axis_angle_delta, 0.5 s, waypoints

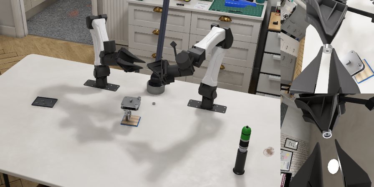R 266 6 290, 35 87 33, -79 9 60, 27. L 272 48 297, 11 -96 -27, -58 16 -80, 16. Camera 1810 527 1150, -80 -27 -53, -33 94 2

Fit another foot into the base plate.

right position: 0.5 1.9 0.2; rotation: 0.12 -0.74 -0.66 0.5
left position: 0.0 0.0 0.0; gripper: 1.3
